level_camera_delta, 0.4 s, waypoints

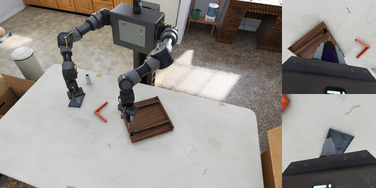R -470 1125 876, 1 100 1, -90 1 -44, 0. L -67 963 625, 0 100 0, -89 0 45, 33. Base. Camera 1166, 1 76 65, 100 -1 0

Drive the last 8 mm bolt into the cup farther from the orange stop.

R500500500500500500501 L517508494500500500467 B500500500
